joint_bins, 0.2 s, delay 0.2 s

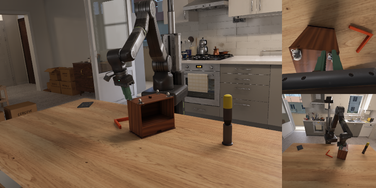R joints -5 45 76 7 72 -159, 562 5 204, -22 10 -97, -33 -94 -2, 14. Torso joints 495. Base. Camera 1608 633 503, -86 -45 -23, -45 89 -7

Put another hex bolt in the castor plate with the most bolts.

128 125 128 128 130 129 33 128 128 128 128
